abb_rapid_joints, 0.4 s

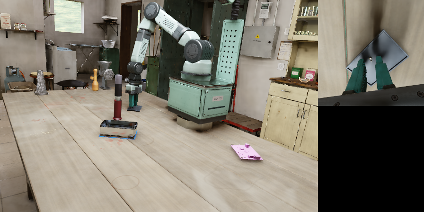R joints 80 55 19 123 -76 15 -99, 169 -367 29, 0 0 -100, -97 -26 0, 22. Camera 884 850 420, -58 -77 -27, -81 58 8
MoveAbsJ [79.7,54.8,18.7,122.8,-75.7,15.4,-98.6], vmax, fine, tool0;
g_MoveTo 21.8;

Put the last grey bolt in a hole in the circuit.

MoveAbsJ [79.2,54.8,18.1,123.1,-76.5,14.9,-98.1], vmax, fine, tool0;
g_MoveTo 16.8;
